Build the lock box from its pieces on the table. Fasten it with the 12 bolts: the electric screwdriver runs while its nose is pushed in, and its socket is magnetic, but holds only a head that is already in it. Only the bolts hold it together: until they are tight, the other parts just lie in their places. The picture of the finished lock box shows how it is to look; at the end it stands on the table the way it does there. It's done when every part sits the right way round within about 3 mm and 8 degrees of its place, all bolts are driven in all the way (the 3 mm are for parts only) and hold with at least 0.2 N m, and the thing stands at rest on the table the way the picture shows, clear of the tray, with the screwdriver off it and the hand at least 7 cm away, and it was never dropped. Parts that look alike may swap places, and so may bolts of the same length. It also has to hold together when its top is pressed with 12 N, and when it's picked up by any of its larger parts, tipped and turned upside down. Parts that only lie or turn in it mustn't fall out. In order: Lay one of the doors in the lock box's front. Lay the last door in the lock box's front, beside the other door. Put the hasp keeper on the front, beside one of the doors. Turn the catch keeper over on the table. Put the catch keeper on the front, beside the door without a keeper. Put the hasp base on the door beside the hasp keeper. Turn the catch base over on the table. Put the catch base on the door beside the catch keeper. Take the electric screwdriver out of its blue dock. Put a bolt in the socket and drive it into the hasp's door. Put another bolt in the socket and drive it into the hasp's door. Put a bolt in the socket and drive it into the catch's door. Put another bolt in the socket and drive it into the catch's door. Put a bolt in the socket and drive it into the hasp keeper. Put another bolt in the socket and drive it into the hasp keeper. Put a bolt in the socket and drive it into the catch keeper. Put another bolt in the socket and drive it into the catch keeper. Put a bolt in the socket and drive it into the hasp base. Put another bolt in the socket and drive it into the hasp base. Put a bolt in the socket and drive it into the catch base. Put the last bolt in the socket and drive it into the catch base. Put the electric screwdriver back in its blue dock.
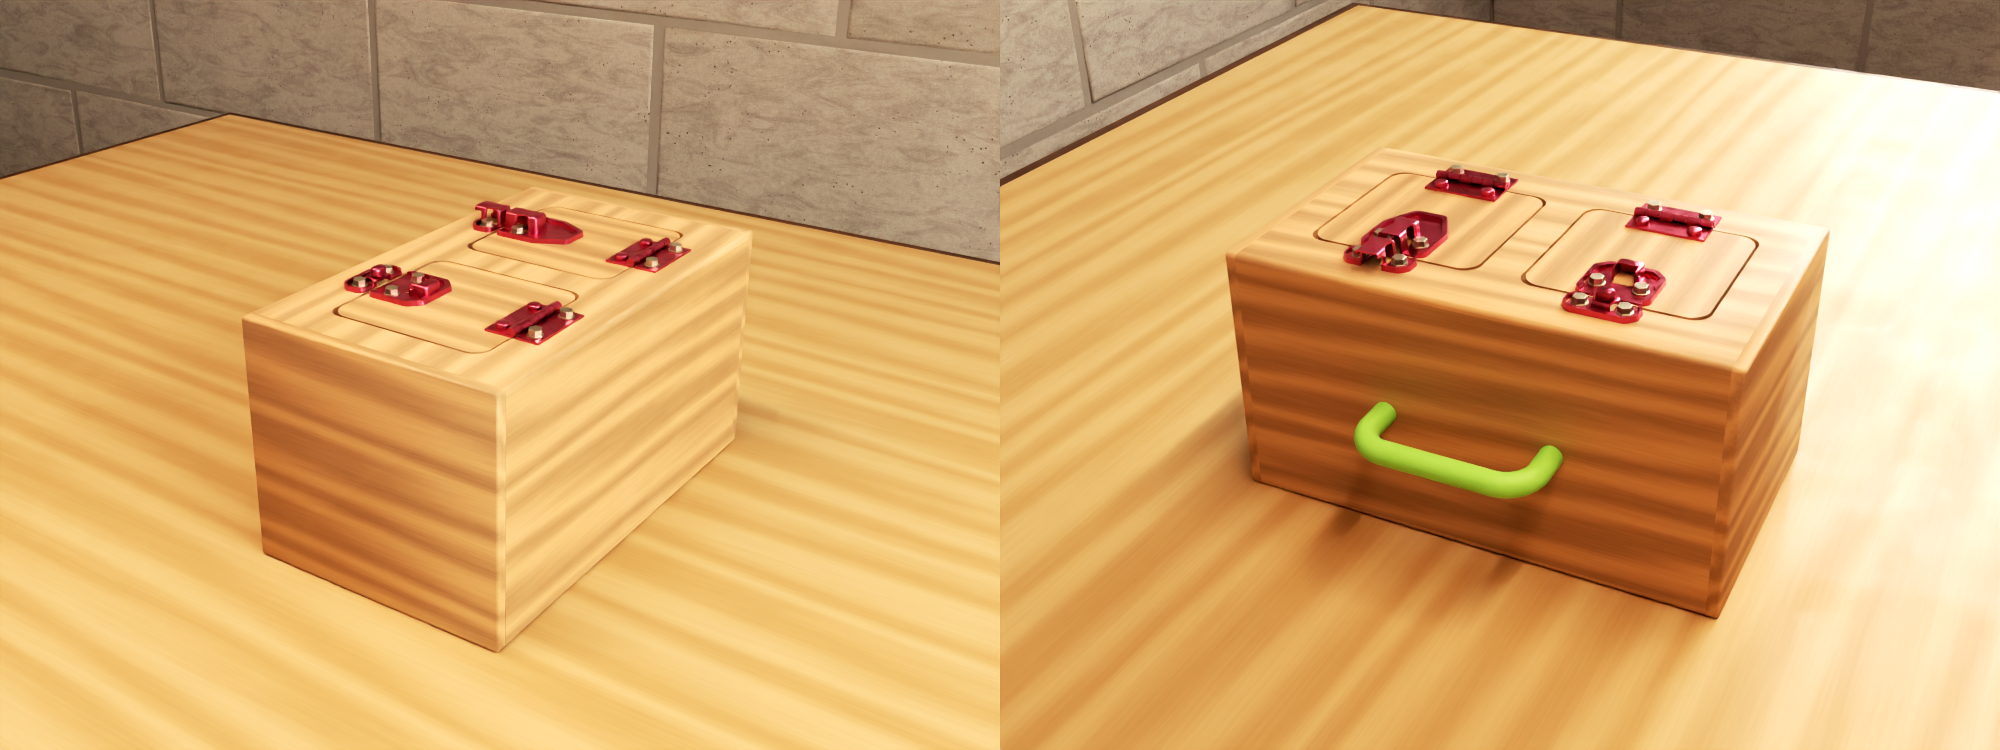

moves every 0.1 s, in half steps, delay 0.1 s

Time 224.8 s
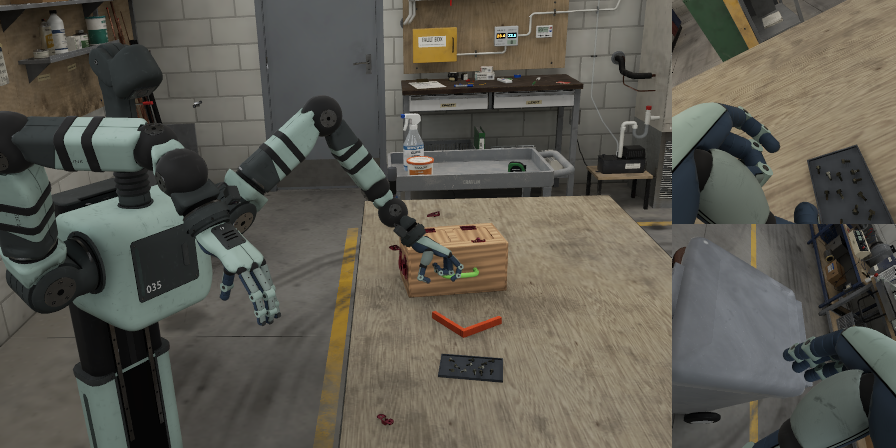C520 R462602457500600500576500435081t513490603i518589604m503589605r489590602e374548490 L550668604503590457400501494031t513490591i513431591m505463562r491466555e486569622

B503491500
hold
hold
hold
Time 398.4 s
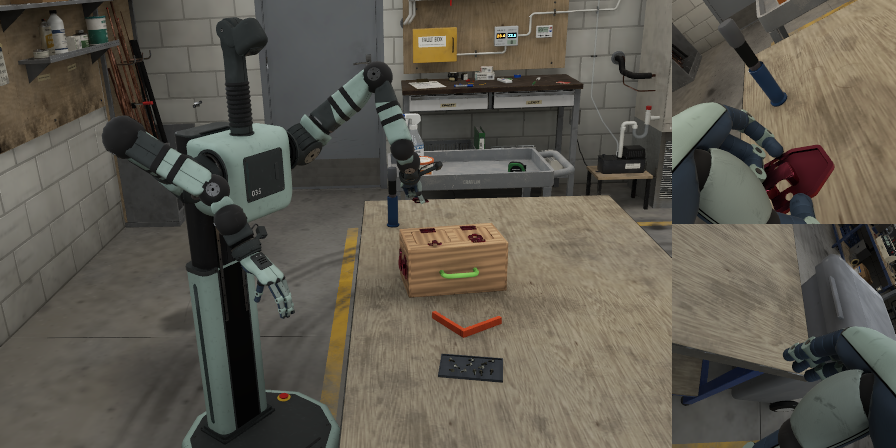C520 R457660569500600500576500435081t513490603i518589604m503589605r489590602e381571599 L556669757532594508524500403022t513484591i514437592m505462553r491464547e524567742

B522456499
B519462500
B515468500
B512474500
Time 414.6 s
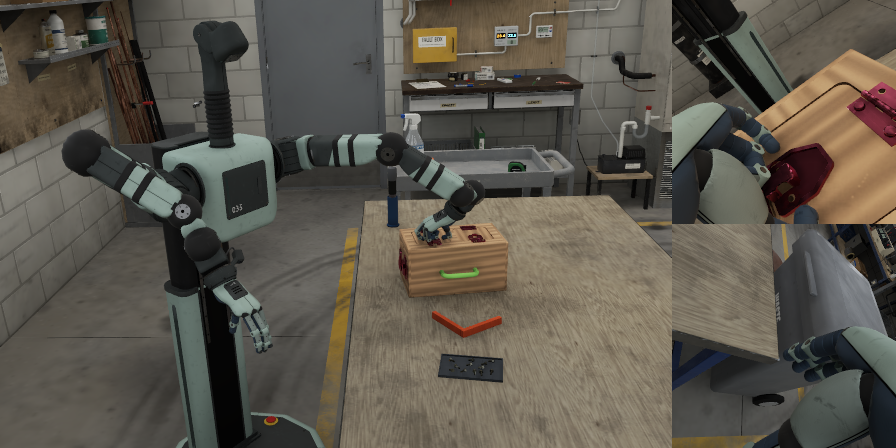C520 R449660539500600500576500435081t513490603i518589604m503589605r489590602e373571569 L560682709498594533600500506031t512492591i513432591m505463558r491466552e529606689

L499468490m500500503r500500503
L497472492t501499500m500500503
L497478492t500499500m500500503r500500502
L499486496
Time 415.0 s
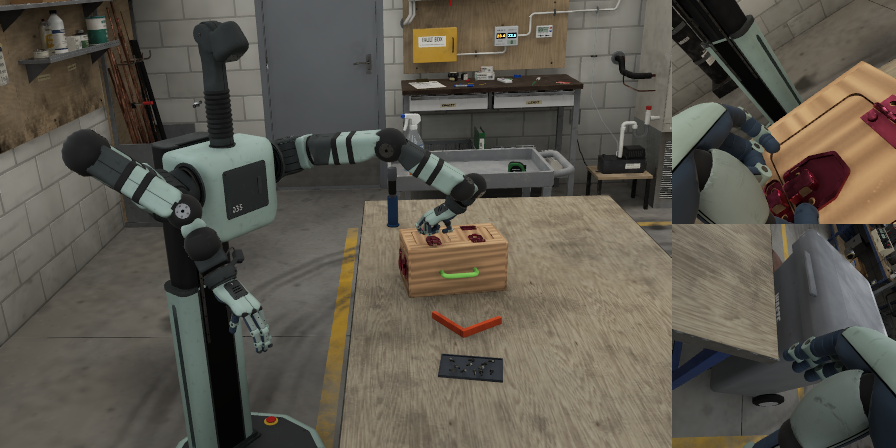C520 R449660539500600500576500435081t513490603i518589604m503589605r489590602e373571569 L561675706498594533600500507030t513491591i513432591m505464561r491466554e528602687

Li500499501
hold
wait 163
L496496501
L496490501
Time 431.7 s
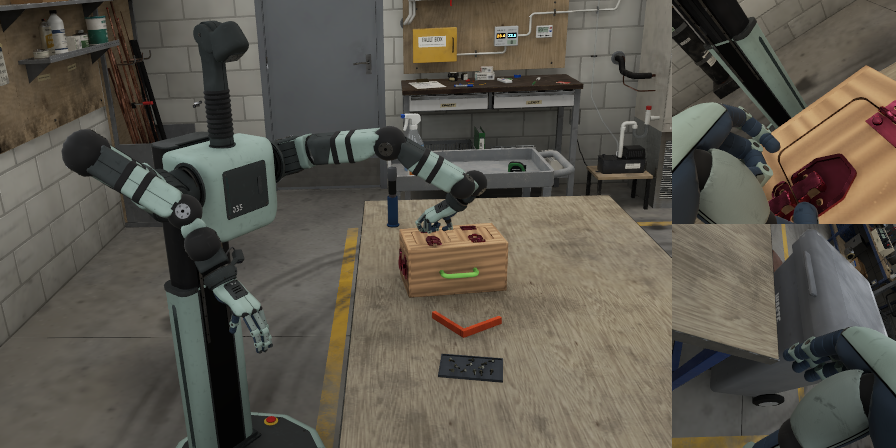C520 R449660539500600500576500435081t513490603i518589604m503589605r489590602e373571569 L561674706498594533600500507030t513490591i513431592m505464562r491466555e528602686

L496482501
L497480503
L497482503
L498484501
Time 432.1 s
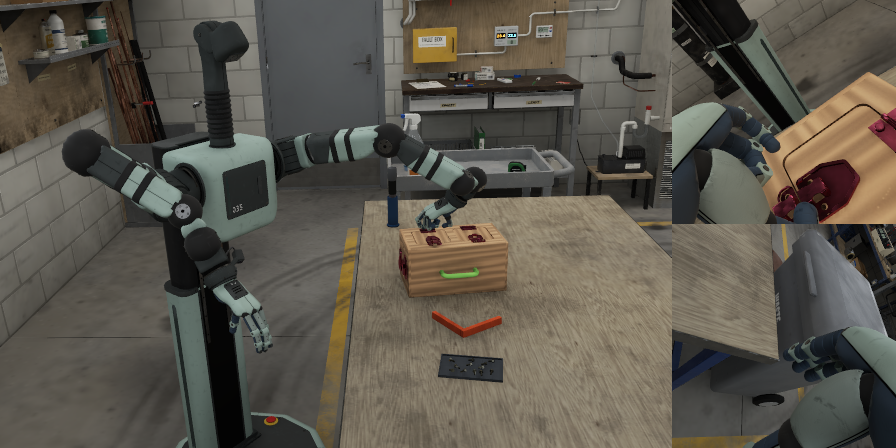C520 R449660539500600500576500435081t513490603i518589604m503589605r489590602e373571569 L561671706498594533600500507030t513490591i513431592m505464562r491466555e527599686

L498488501
hold
hold
hold
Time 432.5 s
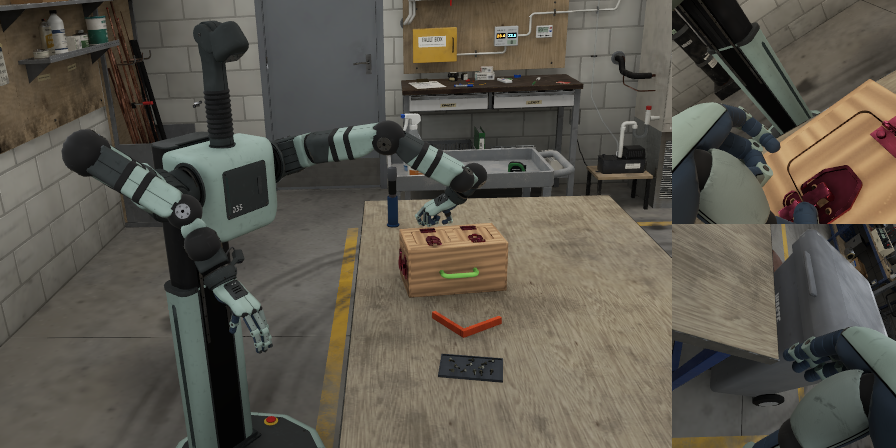C520 R449660539500600500576500435081t513490603i518589604m503589605r489590602e373571569 L561669706498594533600500507030t513490591i513431592m505464562r491466555e527598686

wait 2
B499502503
B495507512
B490514525
B484521538
B478527549
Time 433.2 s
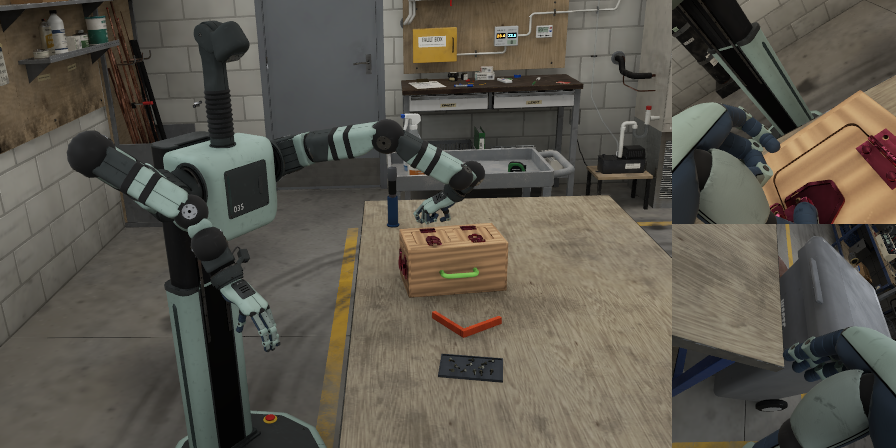C520 R456660544500600500579500439081t513490603i518589604m503589605r489590602e381571573 L559669717496594533599500512030t513490591i513431592m505464562r491466555e527598700

B473532559
B470536567
B468539573
B466541577
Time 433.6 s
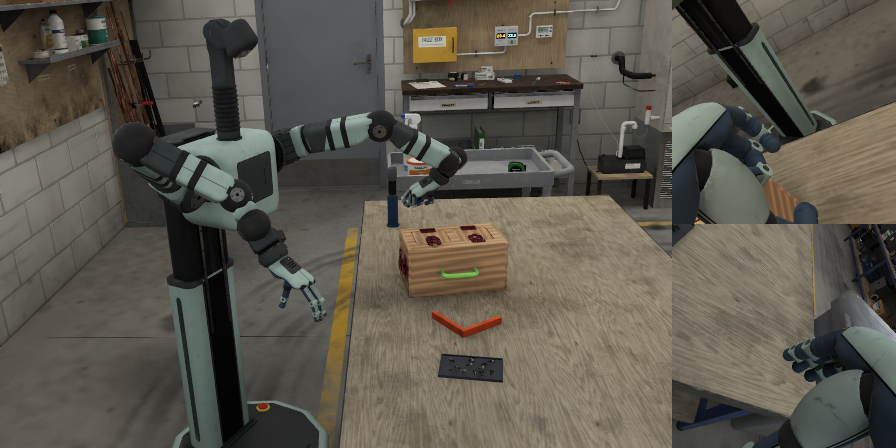C520 R479660574500600500589500455081t513490603i518589604m503589605r489590602e401571589 L550669763490594532596500530030t513490591i513431592m505464562r491466555e520598741

B465541578
B466540576
B469538572
B471535566
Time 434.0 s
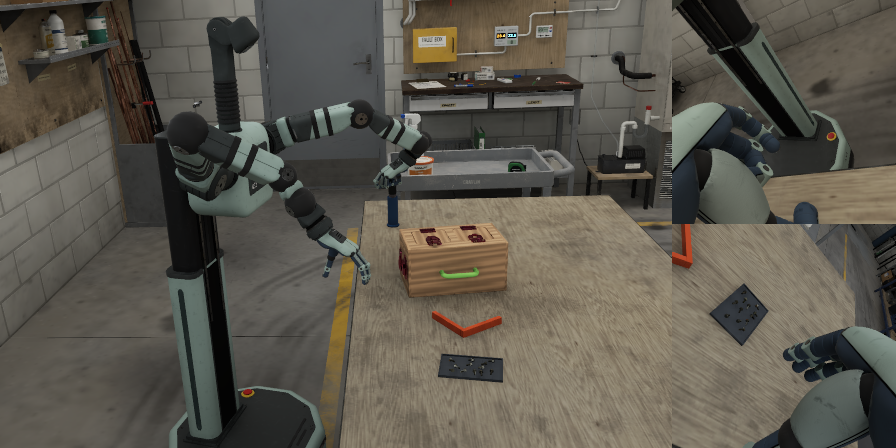C520 R499659611500600500596500473081t513490603i518589604m503589605r489590602e417571606 L530669809484594529588500548030t513490591i513431592m505464562r491466555e508598776

B475531558
B479526547
B485519535
B491512523
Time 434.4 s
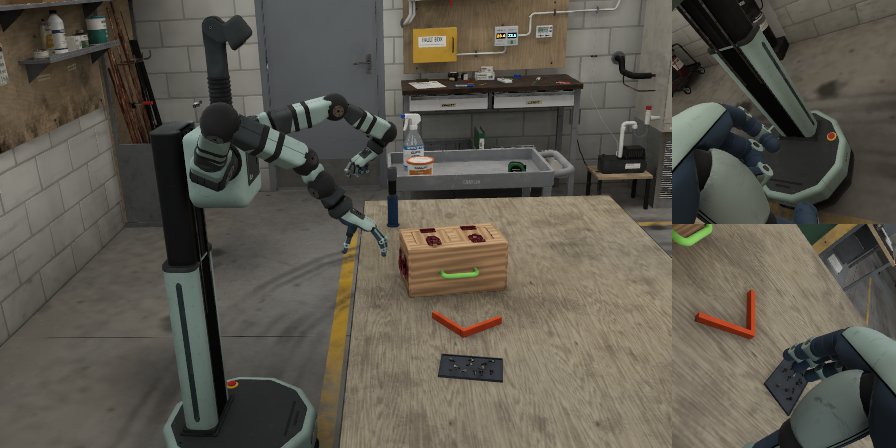C520 R509659647500600499600500492081t513490603i518589604m503589605r489590602e431571628 L503669848479595525577500564030t513490591i513431592m505464562r491466555e486598813

hold
hold
hold
hold
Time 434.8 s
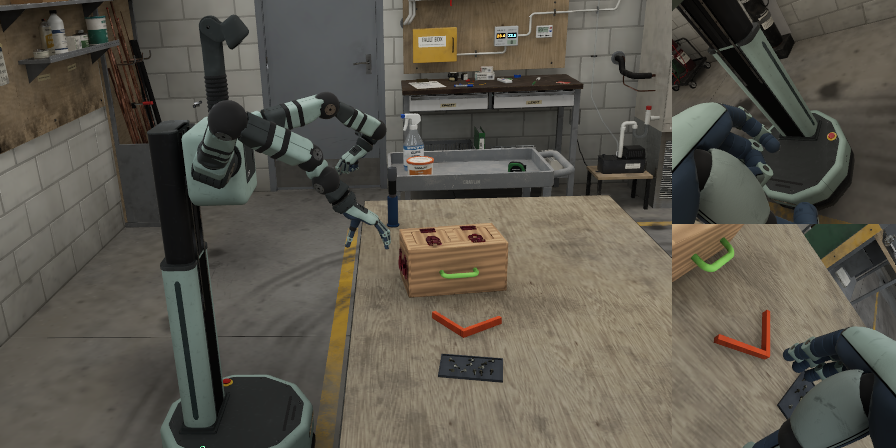C520 R511660652500600500600500494081t513490603i518589604m503589605r489590602e432571630 L499669853478594525575500566030t513490591i513431592m505464562r491466555e484598816

hold
hold
L496500501
hold
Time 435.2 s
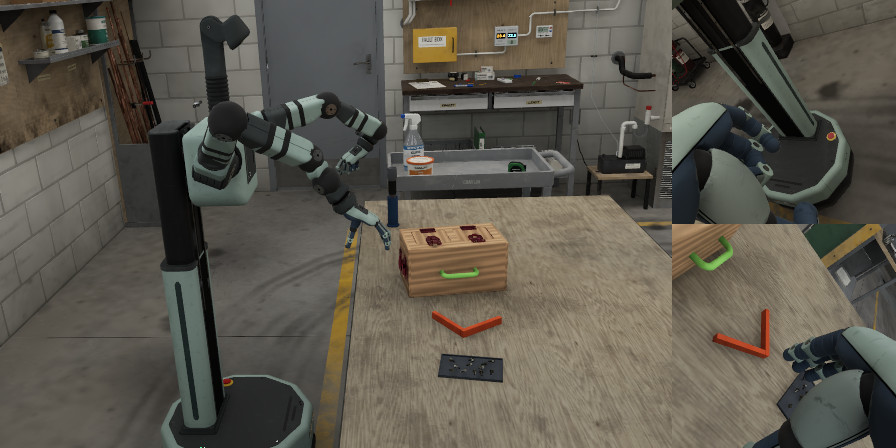C520 R511659652500600500600500494081t513490603i518589604m503589605r489590602e432571630 L499669853479594525575500566030t513490591i513431592m505464562r491466555e484598816

hold
hold
hold
hold
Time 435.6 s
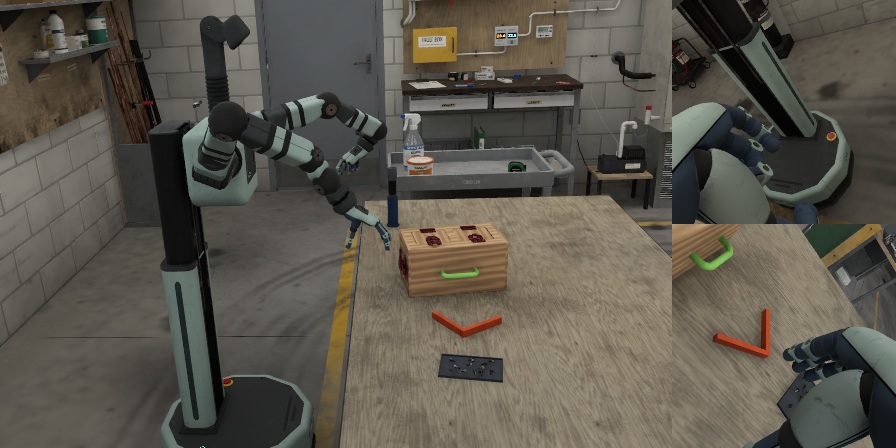C520 R511660651500600500600500494081t513490603i518589604m503589605r489590602e432571630 L499669852478594525575500566030t513490591i513431592m505464562r491466555e484598816

Li500499501
Lt501503506i500495507m500499508r500501504
Lt502510511i502485511m499488529r500499522
Lt498516512i504483511m498469540r498477543
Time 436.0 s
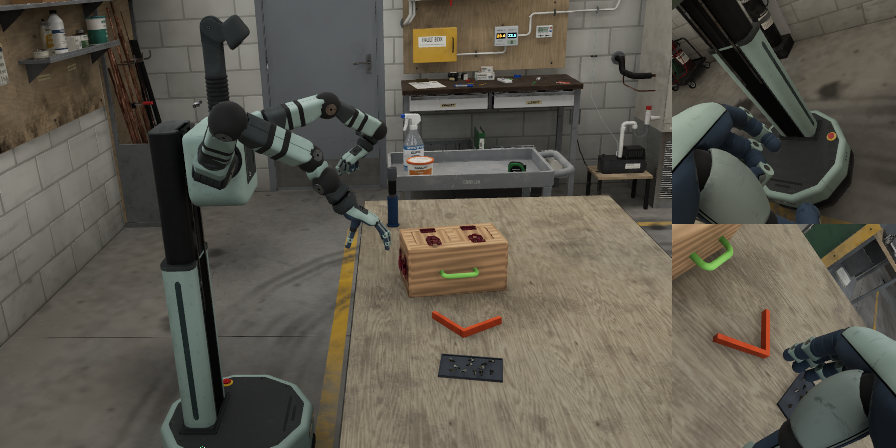C520 R511660652500600500600500494081t513490603i518589604m503589605r489590602e432571630 L499669852479594525575500566034t513492594i513427596m505464567r491467558e484598816

Lt500516507i504486505m499451533r497453542
Li503497502m499457515r497446524
Lt500504499i502500500r500463505
Lt500502499i501500500m500490499r501487498
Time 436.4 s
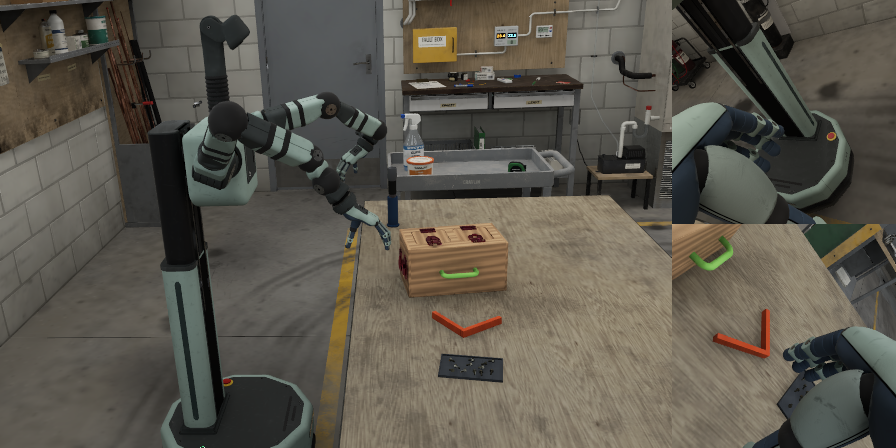C520 R511660652500600500600500494081t513490603i518589604m503589605r489590602e432571630 L499669852479594525575500566081t513509604i517412604m503416606r488420604e484598816

Lr501495499
hold
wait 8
L498500501500504500500
L501498502500510500500
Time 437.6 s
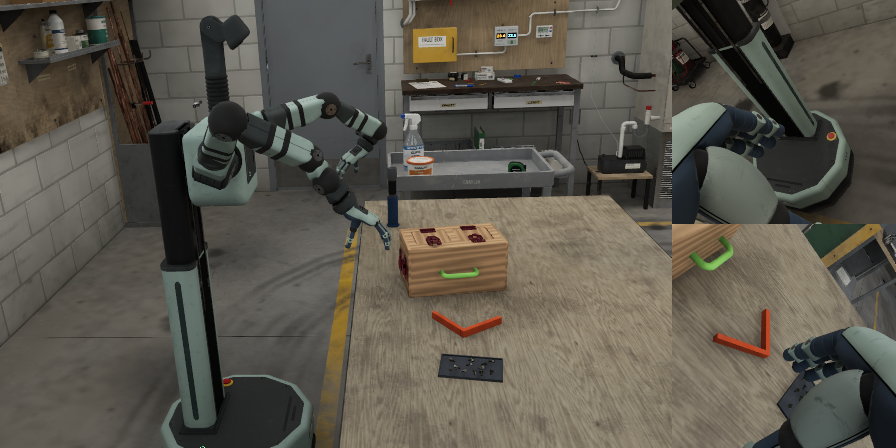C520 R511660652500600500600500494081t513490603i518589604m503589605r489590602e432571630 L499669853479594525576500565081t513510603i518411604m503410606r489410602e484598816

L505498503500522500500
L510498505498536501500
L515500508499548503500
L519500513499558503500
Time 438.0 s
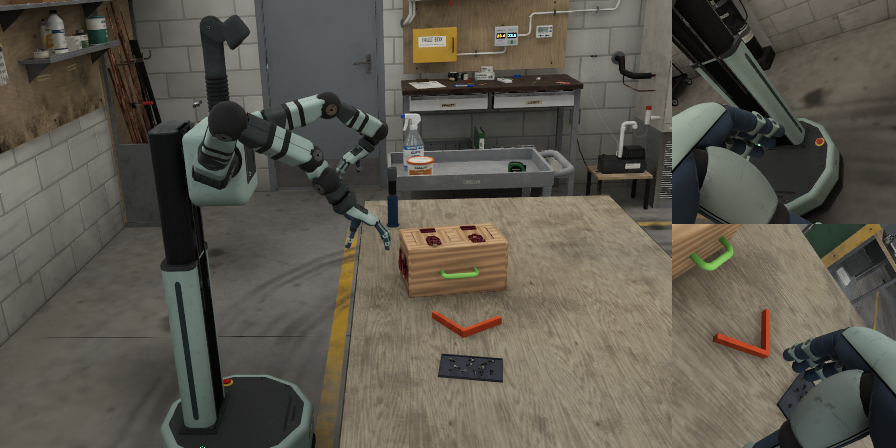C520 R511660652500600500600500494081t513490603i518589604m503589605r489590602e432571630 L501669853482594527585500553081t513510603i518411604m503410606r489410602e485597813

L522502514499564503500
L522502514499566503500
L520500515501564502500
L520500515505562503500
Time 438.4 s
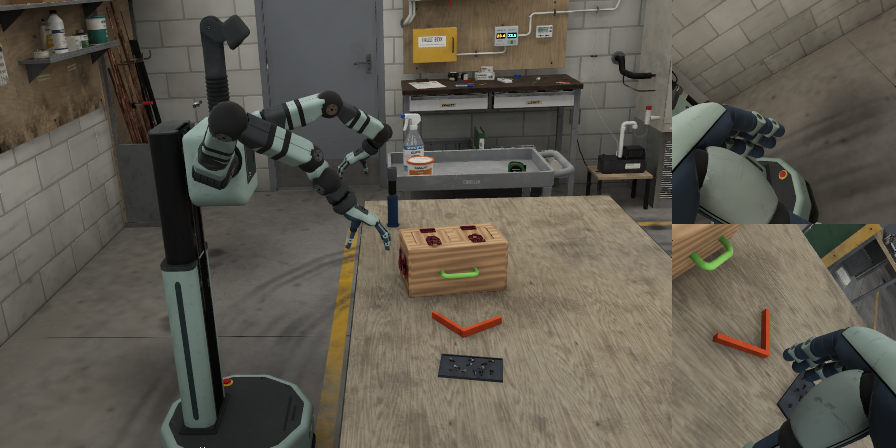C520 R511660651500600500600500494081t513490603i518589604m503589605r489590602e432571630 L506670856494595532599503510081t513510603i518411604m503410606r489410602e486595806

L520500515509562501500
L518500511516560499500
L518500509523560492500
L518500509528558489500
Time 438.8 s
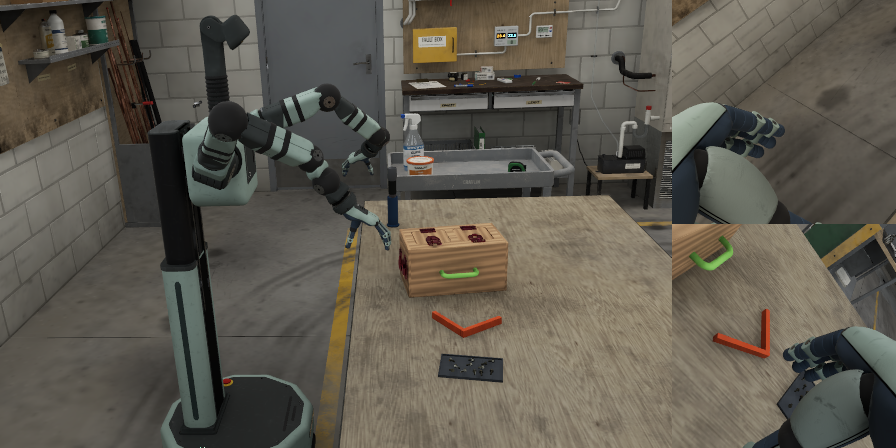C520 R511660651500600500600500494081t513490603i518589604m503589605r489590602e432571630 L512670859511591539592505461081t513510603i518411604m503410606r489410602e484586800

L516500511530556484500e494480470
L515502512531556479500
L513502513530556475500
L513502515527556472500
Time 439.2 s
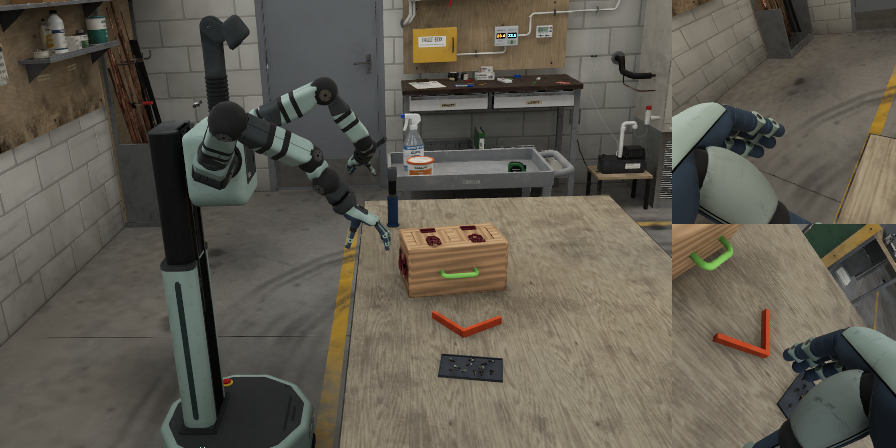C520 R511660651500600500600500494081t513490603i518589604m503589605r489590602e432571630 L516670861537580547572507431081t513510603i518411604m503410606r489410602e483582795

L514504516523556469500
L514506516519556468500
L515506518516558467500
L515504518513558464500
